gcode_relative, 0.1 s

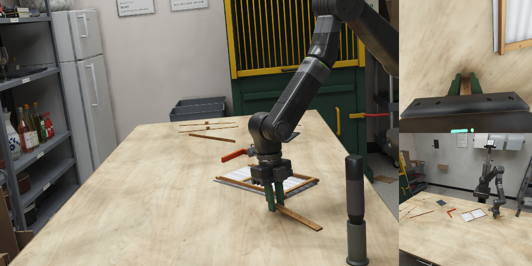R 564 253 782, -6 7 -100, -78 -62 0, 21. Base. Camera 601 1511 1312, 12 -96 -24, -99 -9 -11

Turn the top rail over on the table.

G91 G1 X0.2 Y-0.6 Z-2.7 A-1.2 B-0.9 C0.0 S19.7
